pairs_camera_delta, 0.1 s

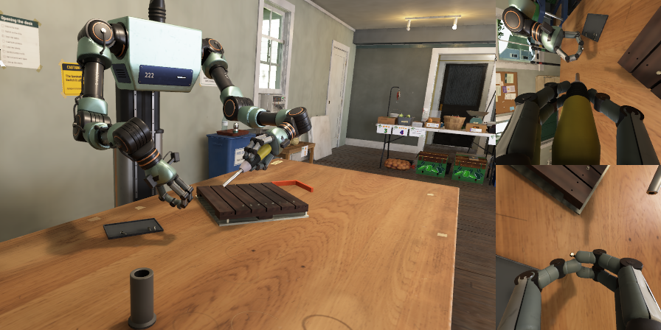R -178 112 961, 46 79 40, 78 -15 -60, 0, tips 0 -5 129, 12 4 130, -12 4 130. L 10 -10 1027, -67 57 -48, 20 76 62, 23, tips 0 21 145, 12 -19 146, -12 -21 146. Base. Camera 1168, 5 -98 -21

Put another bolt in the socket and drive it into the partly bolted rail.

R: position x=+22 y=-5 z=-2 rotation rx=+12.9 ry=+18.5 rz=+3.1 thumb thumb_x=+0 thumb_y=+2 thumb_z=-1 index index_x=+0 index_y=-1 index_z=-1 middle middle_x=+0 middle_y=-1 middle_z=+0 | L: position x=+0 y=-1 z=+0 rotation rx=-0.1 ry=-0.4 rz=+0.1 grip=-15 thumb thumb_x=+0 thumb_y=-20 thumb_z=-9 index index_x=+0 index_y=+15 index_z=-5 middle middle_x=+0 middle_y=+17 middle_z=-6 | base forward=+0 left=+0 turn_left=+0.0
